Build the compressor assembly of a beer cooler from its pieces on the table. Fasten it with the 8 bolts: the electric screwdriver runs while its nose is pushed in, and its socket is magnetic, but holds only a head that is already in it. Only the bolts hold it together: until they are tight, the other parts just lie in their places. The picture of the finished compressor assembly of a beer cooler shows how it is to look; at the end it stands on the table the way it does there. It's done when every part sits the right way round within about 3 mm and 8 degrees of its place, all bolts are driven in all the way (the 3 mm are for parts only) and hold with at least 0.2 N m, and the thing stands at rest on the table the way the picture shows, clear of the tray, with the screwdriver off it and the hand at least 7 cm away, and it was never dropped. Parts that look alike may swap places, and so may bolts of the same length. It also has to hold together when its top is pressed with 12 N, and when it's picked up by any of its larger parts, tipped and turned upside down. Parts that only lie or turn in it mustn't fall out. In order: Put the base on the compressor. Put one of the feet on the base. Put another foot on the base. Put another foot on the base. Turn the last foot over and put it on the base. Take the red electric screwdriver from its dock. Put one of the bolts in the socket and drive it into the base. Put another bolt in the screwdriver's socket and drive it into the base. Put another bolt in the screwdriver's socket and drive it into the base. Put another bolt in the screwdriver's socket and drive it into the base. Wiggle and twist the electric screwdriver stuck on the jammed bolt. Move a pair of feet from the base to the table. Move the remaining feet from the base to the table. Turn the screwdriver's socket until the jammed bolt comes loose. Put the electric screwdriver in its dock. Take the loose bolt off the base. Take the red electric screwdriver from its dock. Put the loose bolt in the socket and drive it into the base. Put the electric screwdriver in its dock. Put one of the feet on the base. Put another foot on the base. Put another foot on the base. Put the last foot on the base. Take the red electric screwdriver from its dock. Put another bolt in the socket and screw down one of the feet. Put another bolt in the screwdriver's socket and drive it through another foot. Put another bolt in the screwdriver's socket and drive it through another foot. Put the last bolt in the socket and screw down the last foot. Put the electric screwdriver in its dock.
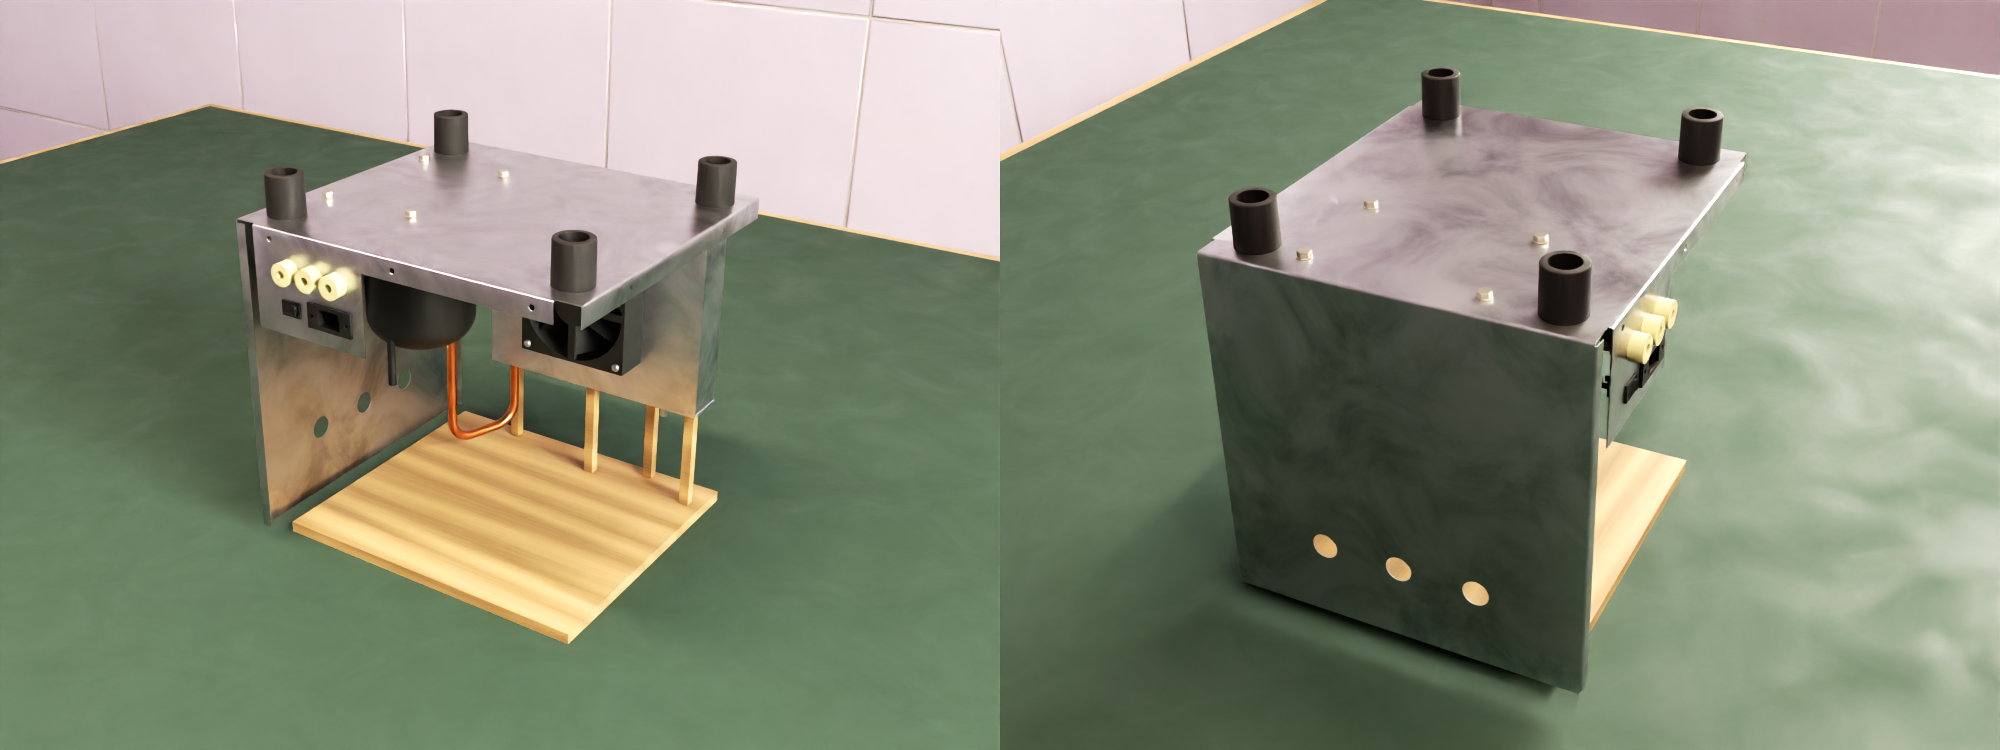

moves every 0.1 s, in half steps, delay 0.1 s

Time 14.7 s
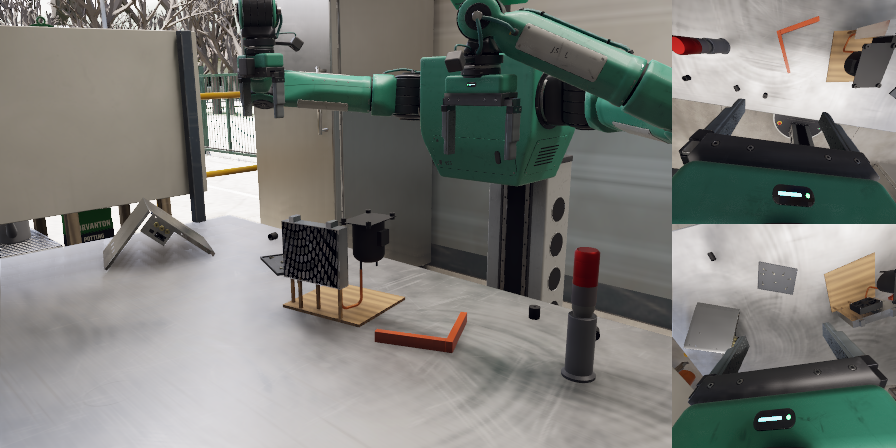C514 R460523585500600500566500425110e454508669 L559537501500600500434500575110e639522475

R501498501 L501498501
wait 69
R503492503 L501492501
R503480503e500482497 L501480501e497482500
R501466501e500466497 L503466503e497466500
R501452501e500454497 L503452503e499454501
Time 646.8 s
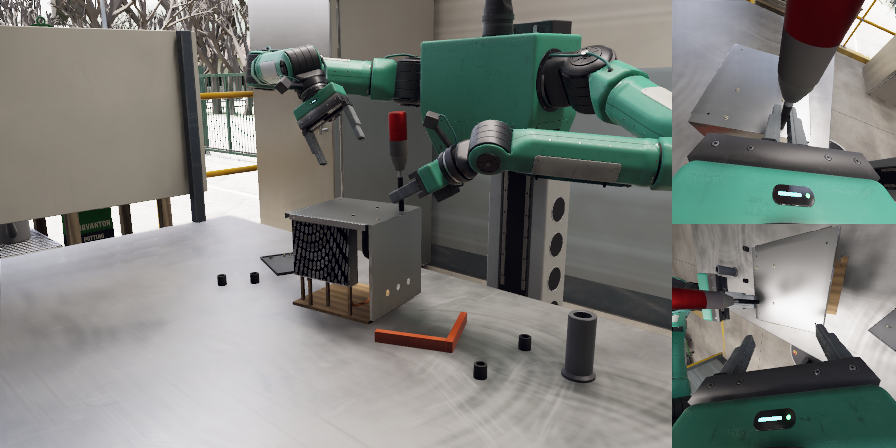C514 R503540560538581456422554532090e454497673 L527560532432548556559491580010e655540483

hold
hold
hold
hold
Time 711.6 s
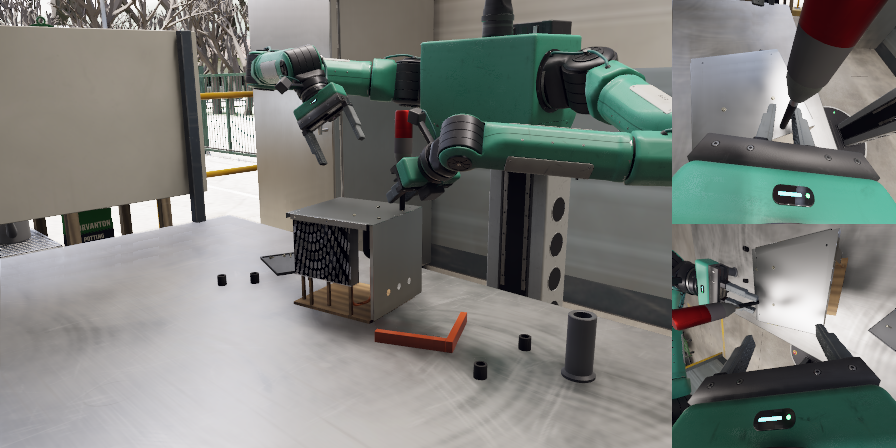C514 R503540560538581456422554532090e454497673 L529560534465555576592503540024e640538480

L505498503500536497500
L505498503500536497500
L505500503500536497500
L505500503499536499500
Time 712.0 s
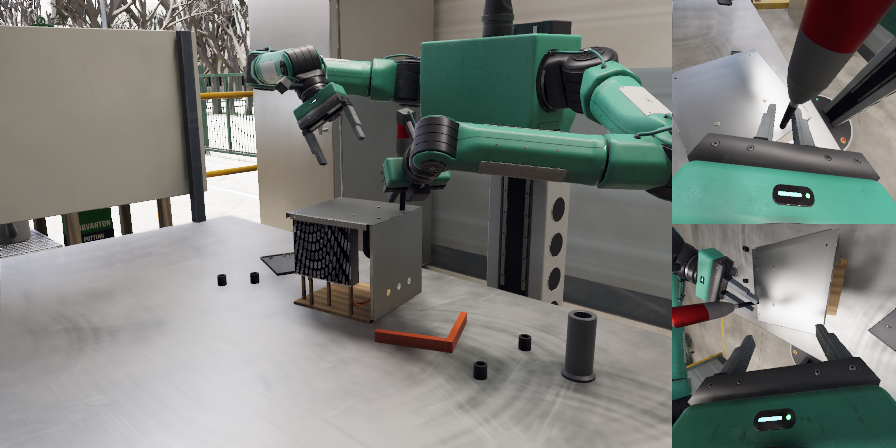C514 R503540560538581456422554532090e454497673 L530560534488555583599501514024e629538480

L505500503499536499500
L505498503500534497500
L505498503499524499500
hold
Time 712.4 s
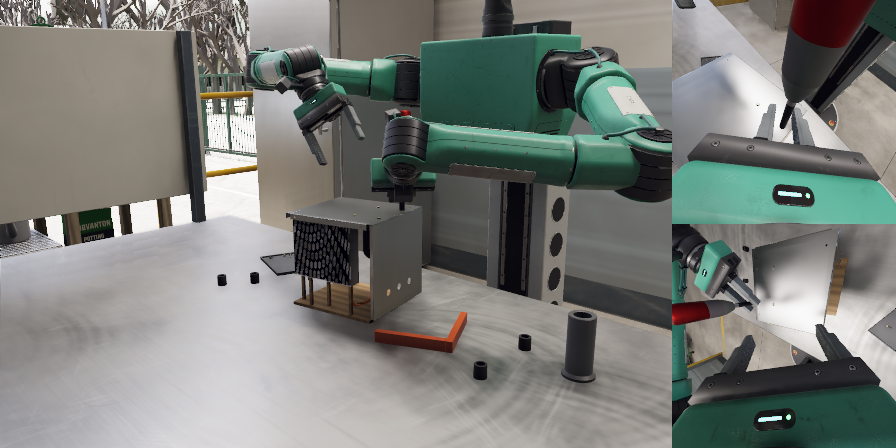C514 R503541560538581456422554532090e454497673 L530560534508555583600500491024e619538481

hold
L503498500500500500476
hold
hold
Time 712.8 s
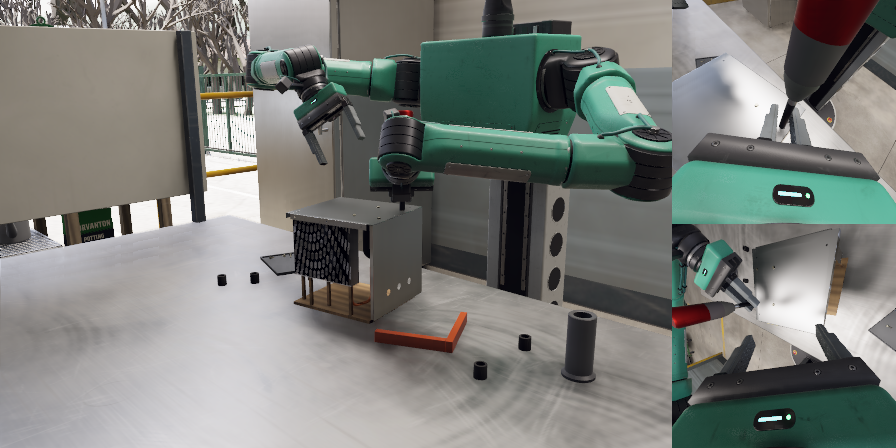C514 R503540560538581456422554532090e454497673 L531560534509555583599500490009e619538481

hold
hold
hold
L498498504501498499500
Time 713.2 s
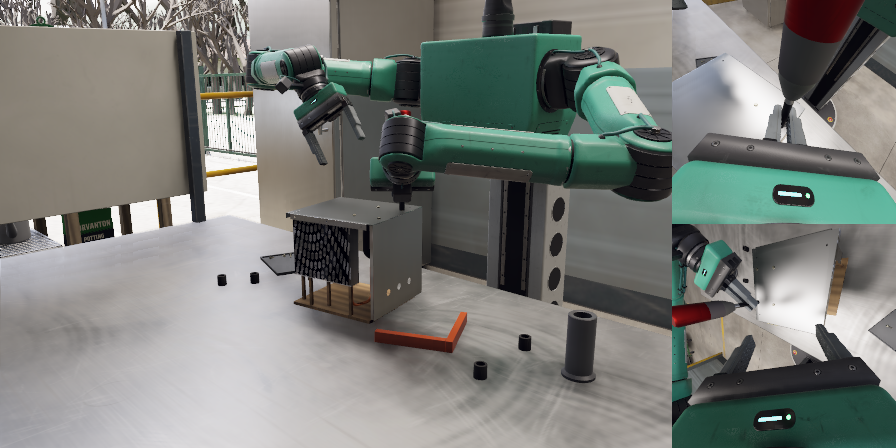C514 R503540560538581456422554532090e454497673 L531560534509555583599500490009e619538481

L497498503500486500500
L497500503501472501500
L494500503501464501500
L494500503501464499500
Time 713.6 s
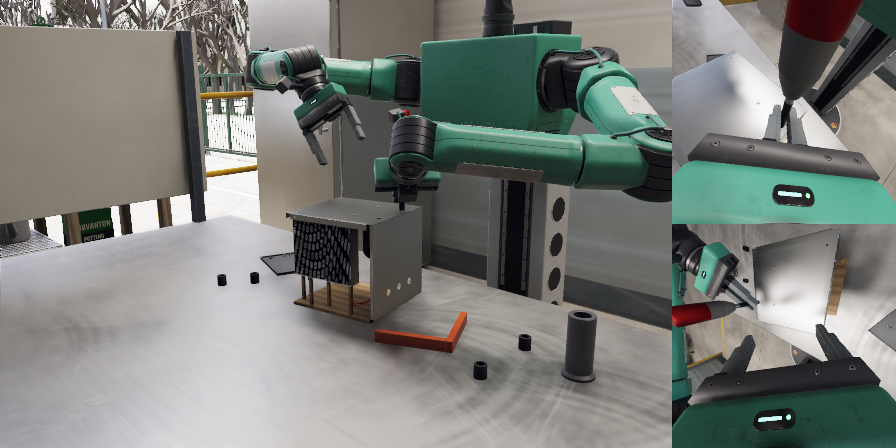C514 R503540560538581456422554532090e454497673 L530560534494555583600500506010e626538480

L494500503501464499500
L494498503501464499500
L494498503501462499500
L494498503501462499500
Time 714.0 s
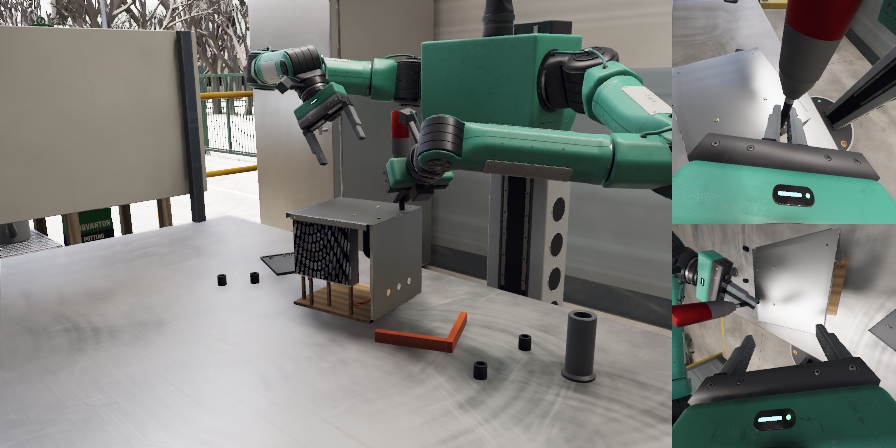C514 R503540560538581456422554532090e454497673 L529560534472555579595501533010e637538480

L493498501501464499500
L493500501500464497500
L493500501500462497500
L493500501501462499500
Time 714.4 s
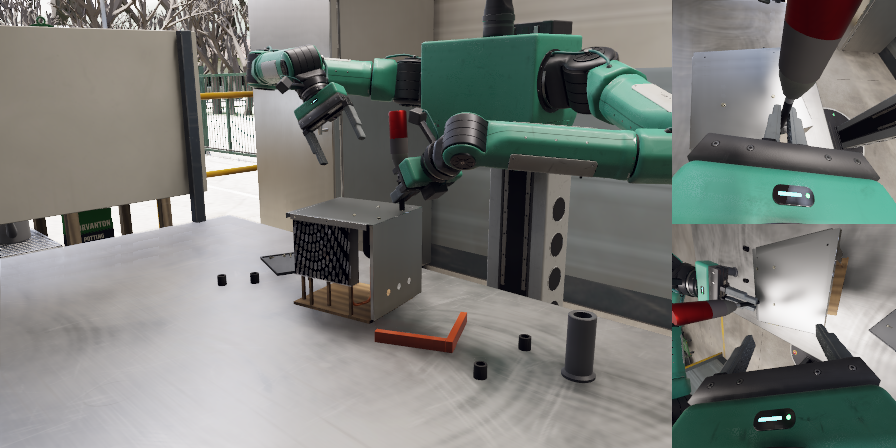C514 R504540560538581456422554532090e454497673 L529560533452556568582500557010e646536480

L494500500501464499500
L493500498501464499500
L493500498501464499500
L493500498501464499500
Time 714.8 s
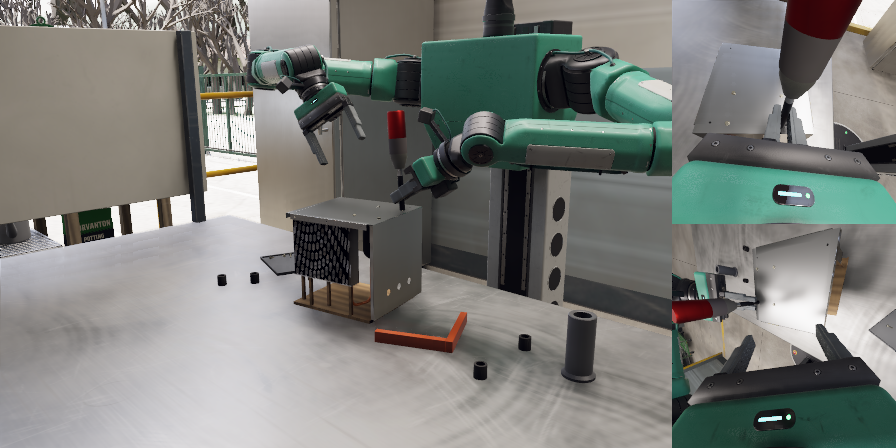C514 R504540560538581456422554532090e454497673 L528560533434555551562501579010e653532480

L494498500503476500500
hold
hold
hold
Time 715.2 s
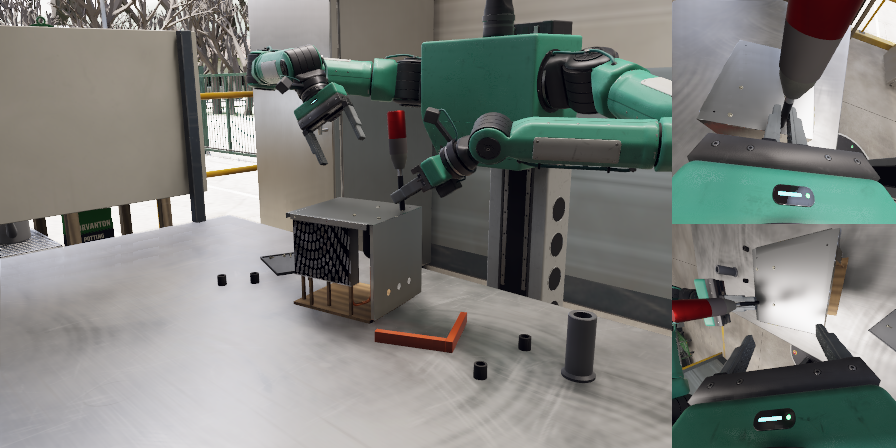C514 R503540560538581456422554532090e454497673 L528560533431555547556500583010e655531480

L496500501501498499500
hold
hold
hold
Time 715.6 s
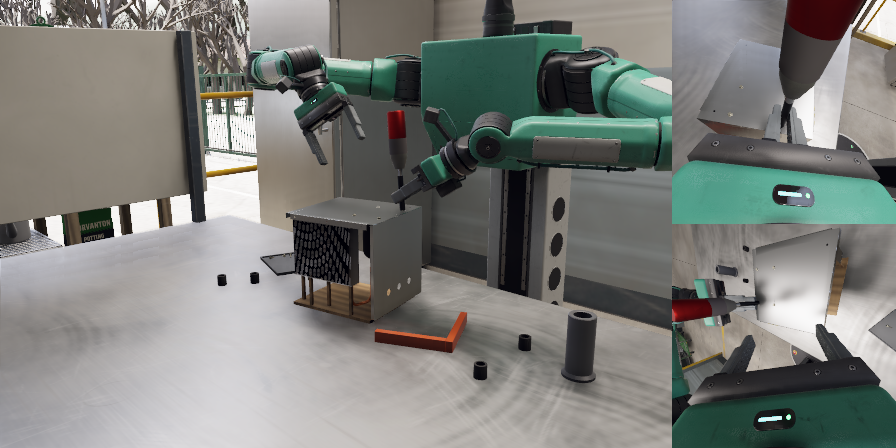C514 R503540560538581456422554532090e454497673 L528560533431555546556500583010e655531480

hold
hold
hold
hold
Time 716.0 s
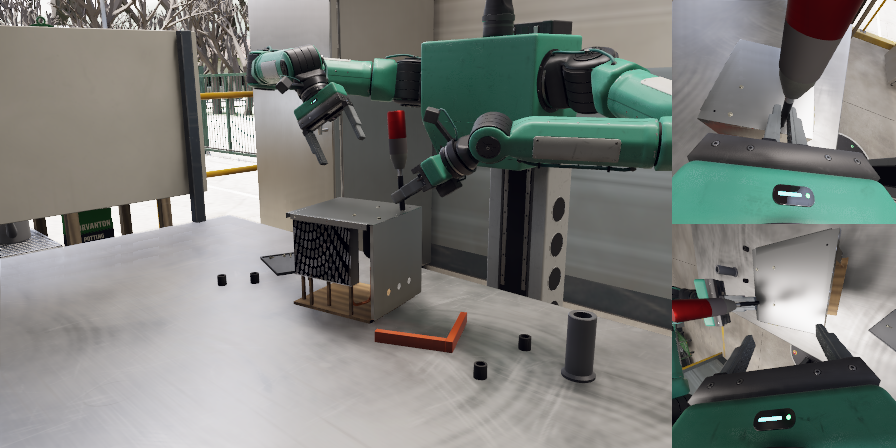C514 R503540560538581456422554532090e454497673 L528560533431555547556500583010e655531480

hold
hold
hold
hold
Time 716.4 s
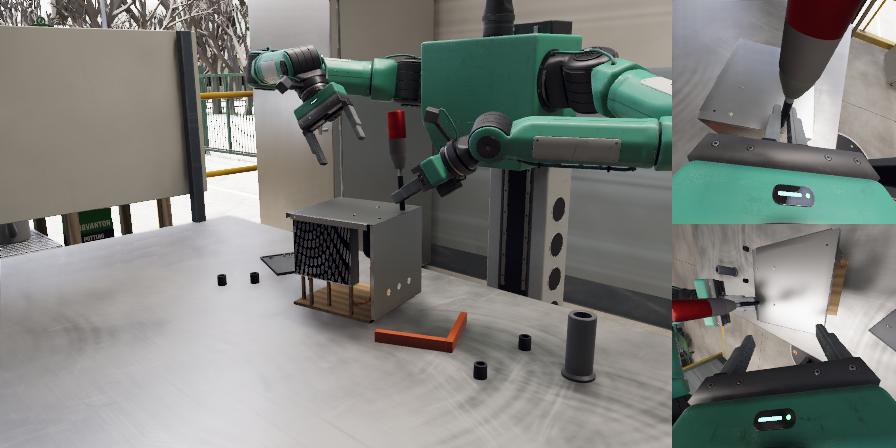C514 R503540560538581456422554532090e454497673 L528560533431555547556500583010e655531480

hold
hold
hold
hold
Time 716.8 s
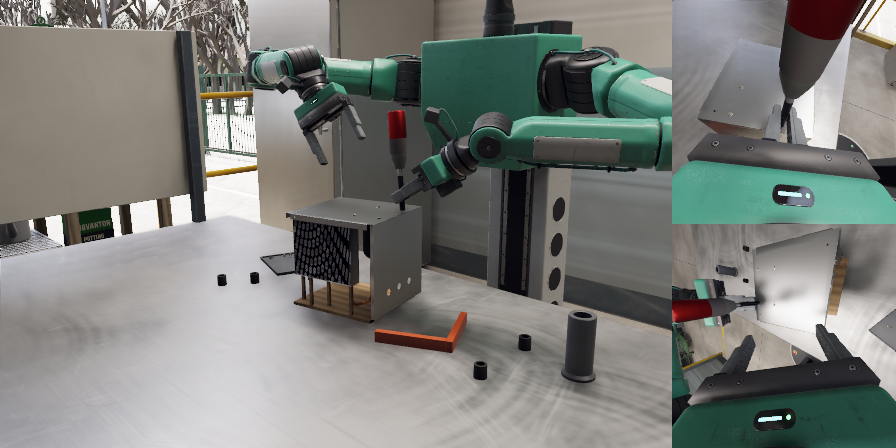C514 R503540560538581456422554532090e454497673 L528560533431555546556500583010e655531480

hold
L493498501501500499515
L493498501501498501514
L493498501501498501500
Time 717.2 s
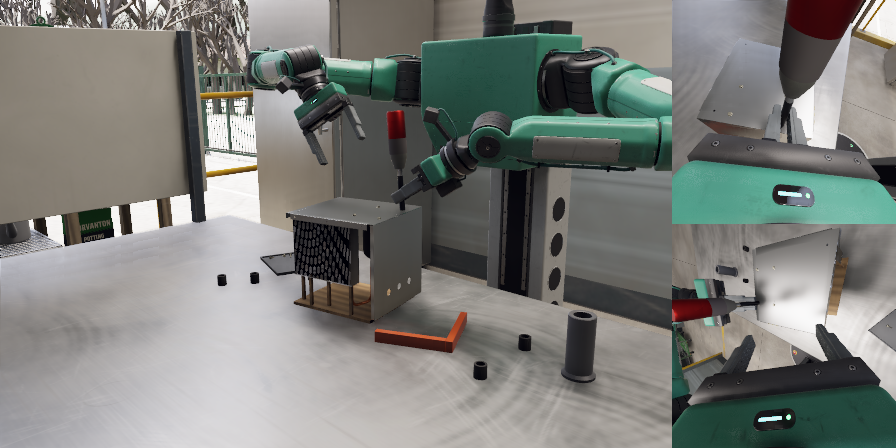C514 R503540560538581456422554532090e454497673 L528560533431556546556500583010e655531480

hold
hold
hold
hold
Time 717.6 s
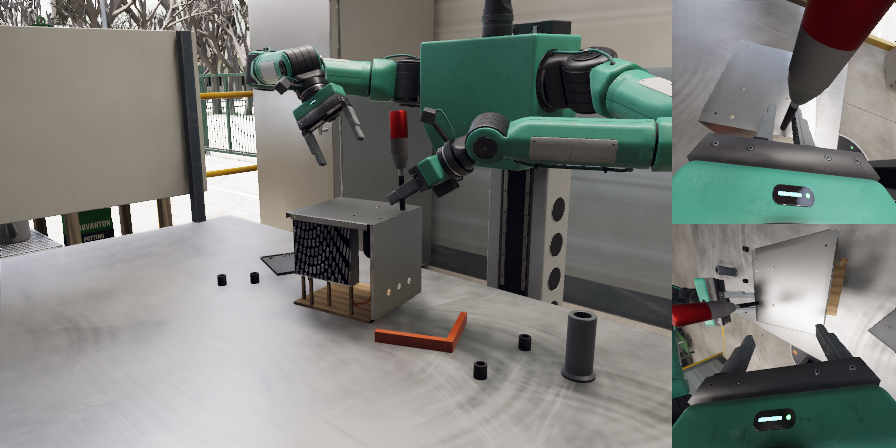C514 R503541560538581456422554532090e454497673 L527560532431555547555499583024e654531480

L505500503500512500500
L504500504501528499500
L503498506501534499500
L504498507501536499500
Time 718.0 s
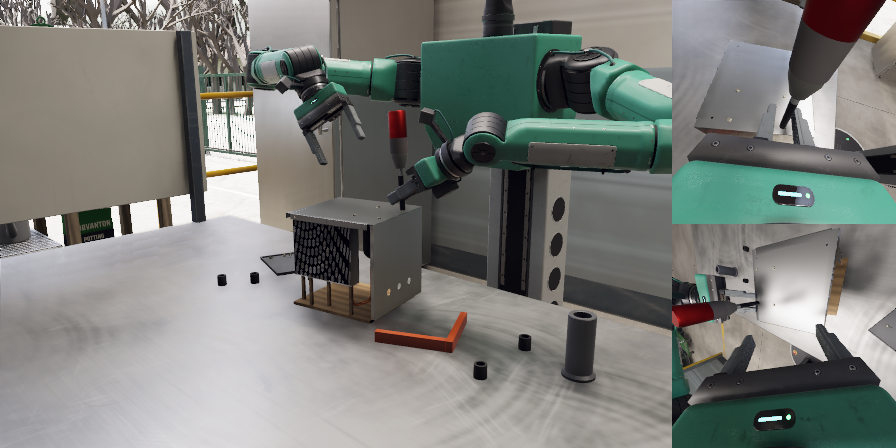C514 R503540560538581456422554532090e454497673 L528560533441555559570498571024e651533480

L505498509500536497500
L505498506500536497500
L504496504501536499500
L505496503503536497500
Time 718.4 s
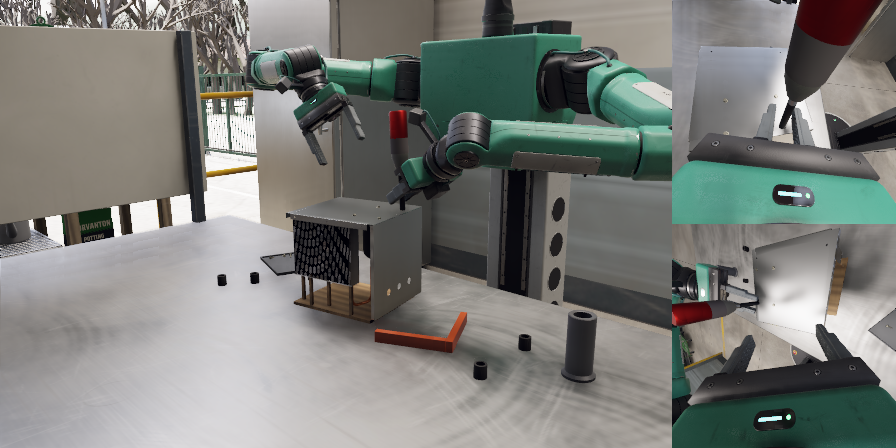C514 R503540560538581456422554532090e454497673 L528560534458555572585497552024e643536479

L505498503503536497500
L504498504501536499500
L504498504501536499500
L505498503500536497500
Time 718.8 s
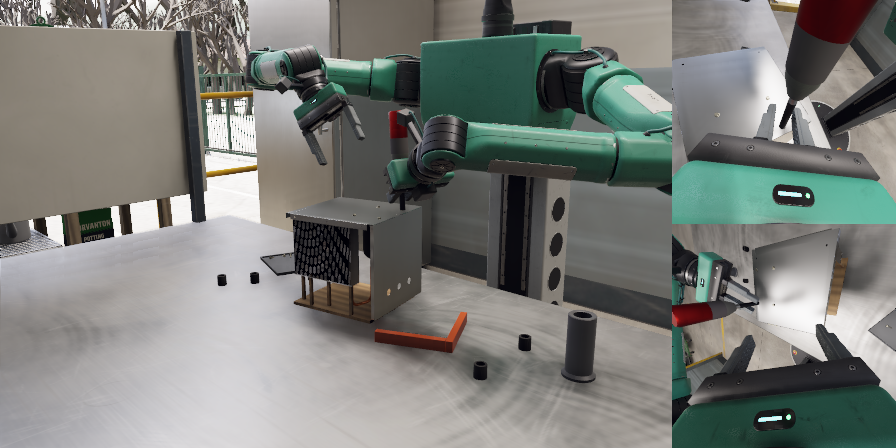C514 R503540560538581456422554532090e454497673 L529560534480554581596495527024e633537480

L507498502500536497500
L505498503500536497500
L505498503501536499500
L505498503501534499500
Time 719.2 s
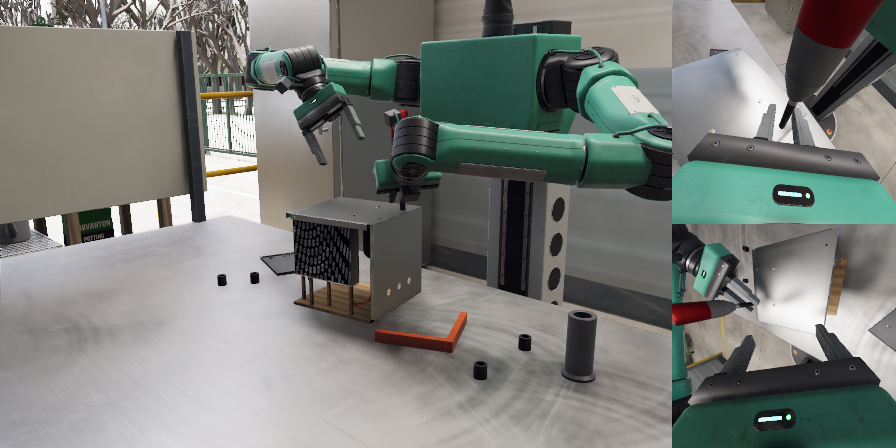C514 R503540560538581456422554532090e454497673 L530560534503554584600493500024e621538481

L505498503501522499500
hold
L504500502499502499500
L503500500499500499476
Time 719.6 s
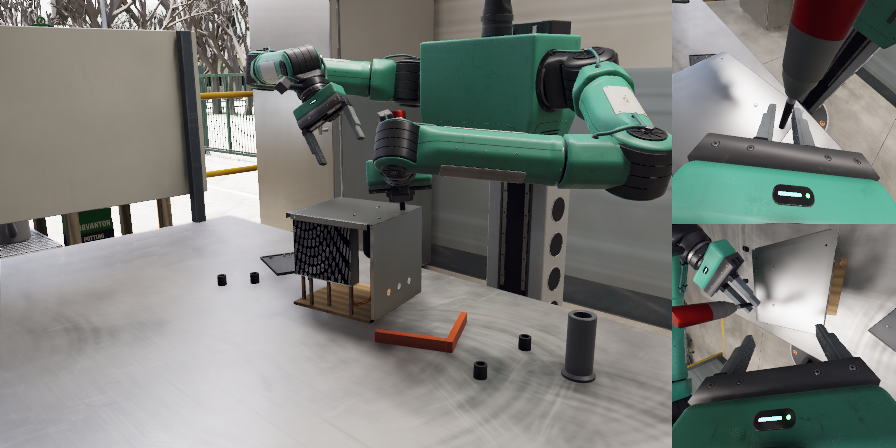C514 R503540560538581456422554532090e454497673 L531560535512553584599492490024e617538482

L501498501500500500500
hold
hold
hold
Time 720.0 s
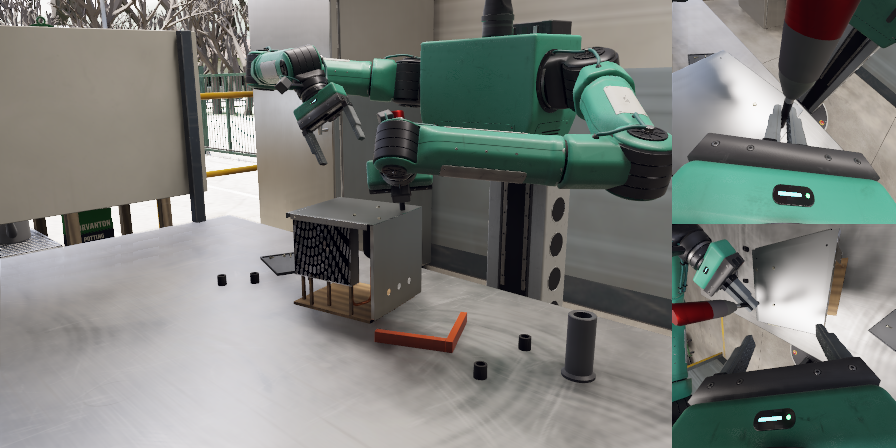C514 R503540560538581456422554532090e454497673 L531560534513553584599492490009e617538482

hold
hold
L498498504500488500500
L496498504500472500500
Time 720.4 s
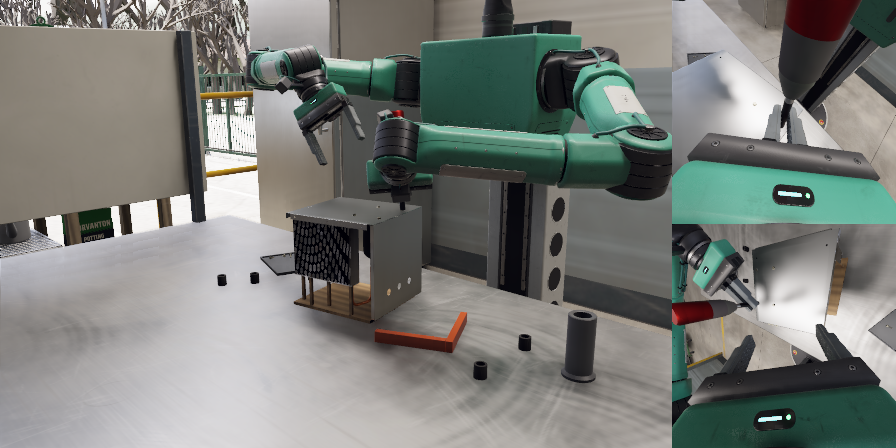C514 R503540560538581456422554532090e454497673 L531560534510554584599492493010e618537481

L496498504500464500500
L494498503500464500500
L494498503501464501500
L494498503501464501500
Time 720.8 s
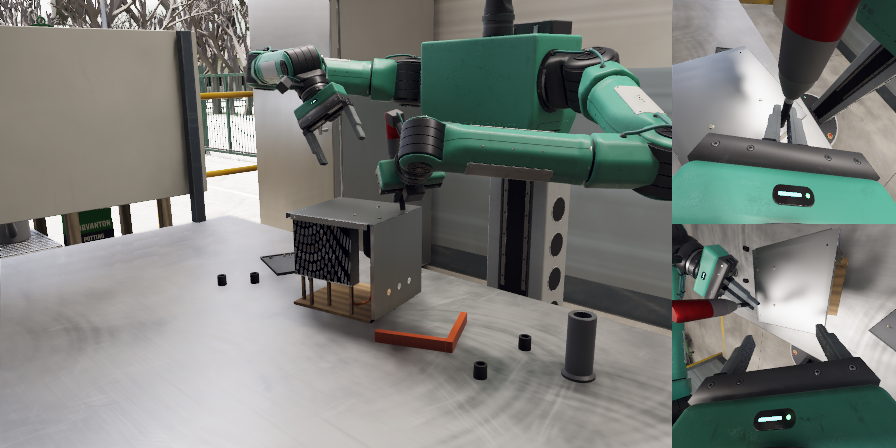C514 R503540560538581456422554532090e454497673 L530560534487554583598492520010e629538480

L493498501501464501500
L493498501500464500500
L493498501501464501500
L493500501501464501500e541488498
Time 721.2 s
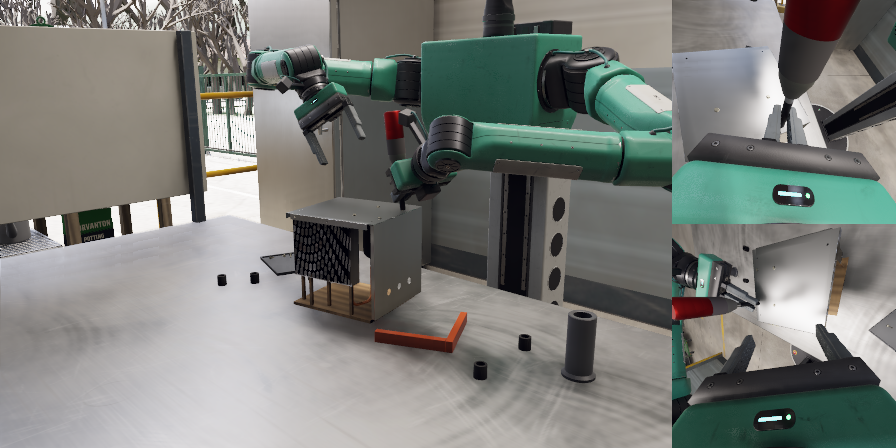C514 R504540560538581456422554532090e454497673 L529560534466554577589492545010e640537479

L492500500500464500500
L492500500500464500500
L492500500501464501500
L492500497501464501500
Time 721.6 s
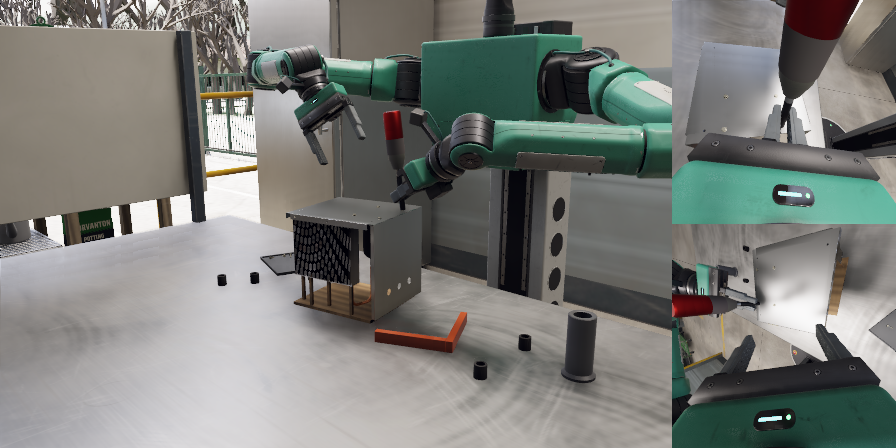C514 R504540560538581456422554532090e454497673 L529560533447554565574492567010e649533479

L492500497500462500500
L493500495500462500500
L495500497499476501500
hold
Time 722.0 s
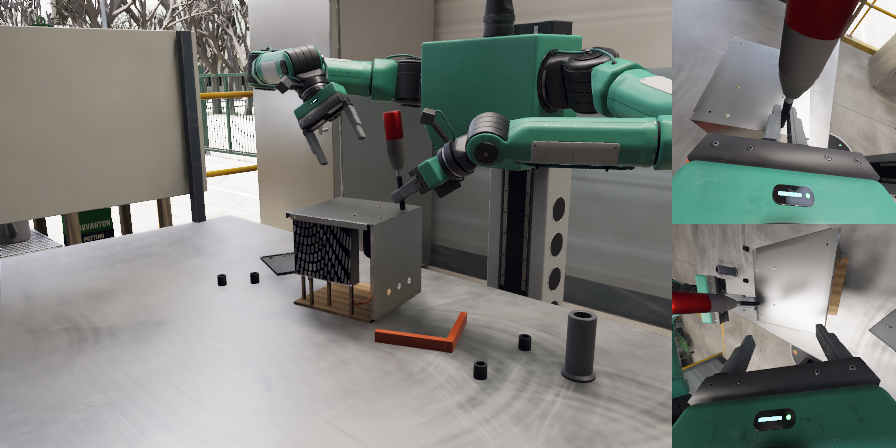C514 R503540560538581456422554532090e454497673 L528560533433554551556492582010e654530479

L494500500500498500500
hold
hold
hold
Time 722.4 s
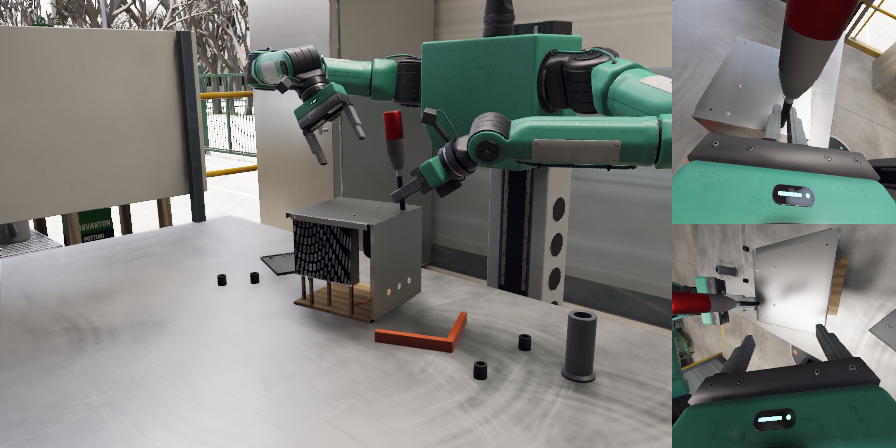C514 R503540560538581456422554532090e454497673 L528560533433554551556492582010e654529479

hold
L494500500500498503500
hold
hold
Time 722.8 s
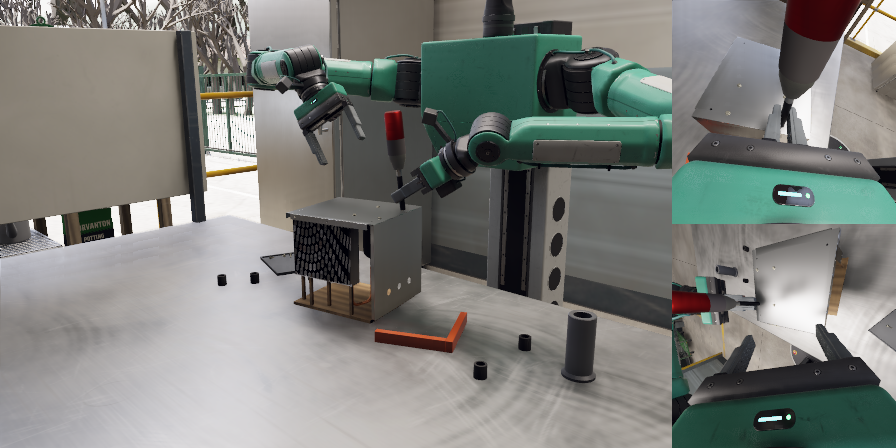C514 R503540560538581456422554532090e454497673 L528560533433554551556492583010e654529479

hold
hold
hold
hold
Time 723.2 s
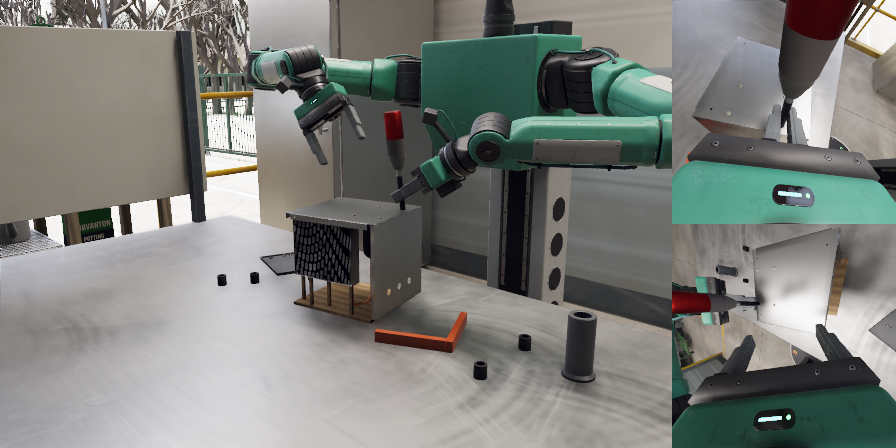C514 R503540560538581456422554532090e454497673 L528560533433554551556492583010e654529479

hold
hold
hold
hold
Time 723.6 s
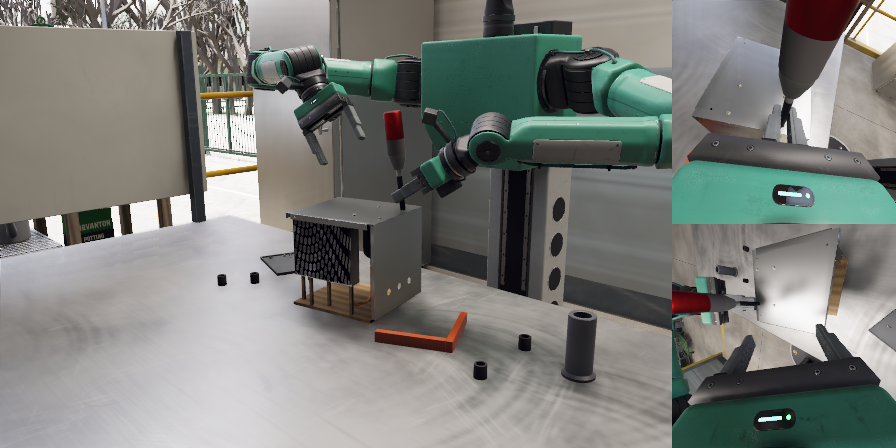C514 R503540560538581456422554532090e454497673 L528560533432554551556492583010e654529479

hold
hold
hold
hold
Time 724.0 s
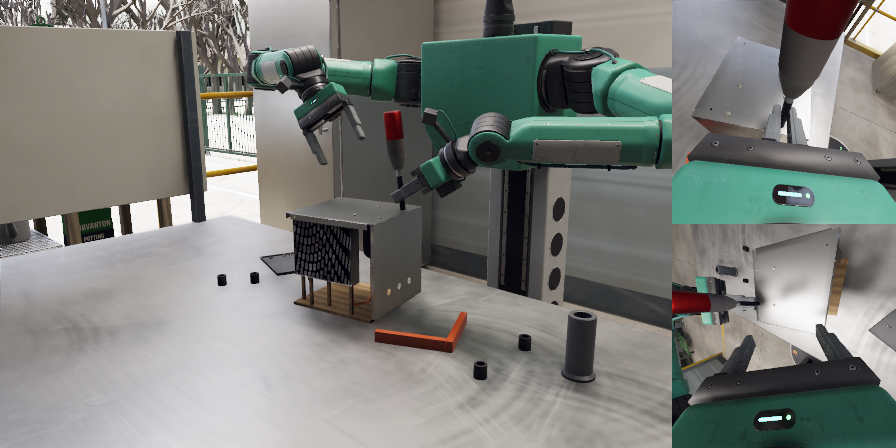C514 R503540560538581456422554532090e454497673 L528560533433554551556492583010e654529479

hold
hold
hold
hold
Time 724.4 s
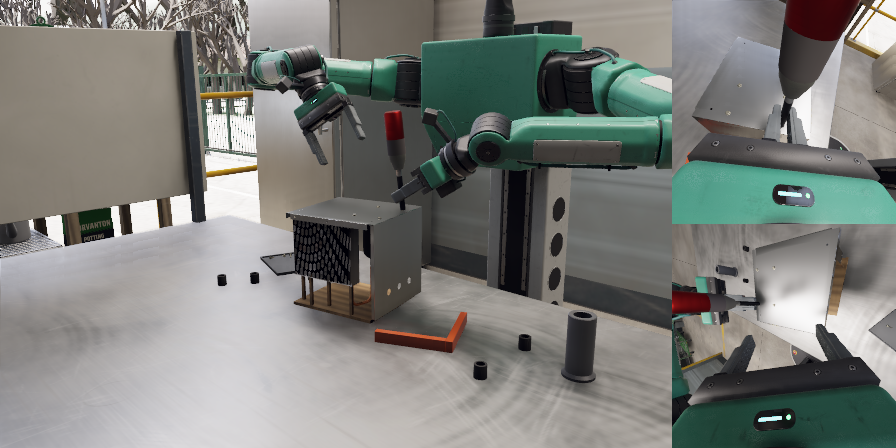C514 R503540560538581456422554532090e454497673 L528560533432554551555492583010e654529479

hold
hold
hold
hold
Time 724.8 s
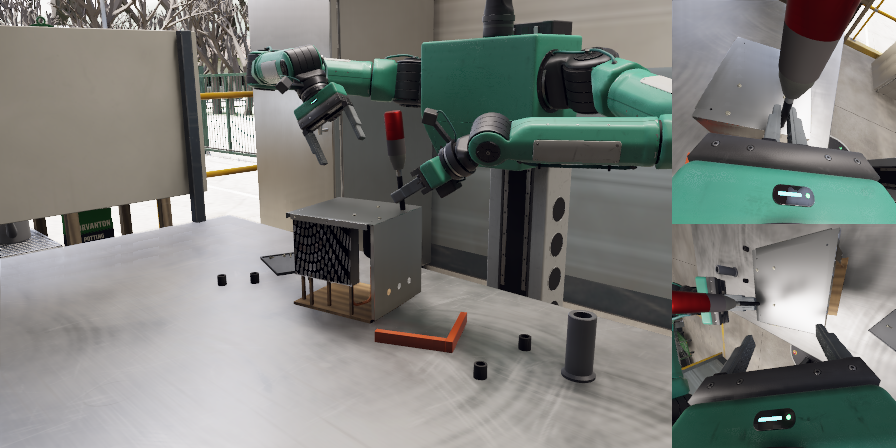C514 R503540560538581456422554532090e454497673 L528560533433554551556491583010e654529479

hold
hold
hold
hold
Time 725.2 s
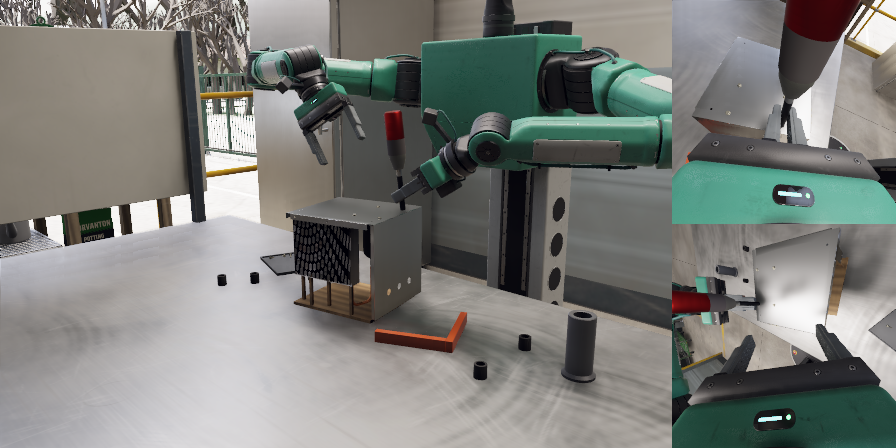C514 R503540560538581456422554532090e454497673 L528560533433554551556492583010e654529479

hold
hold
hold
hold
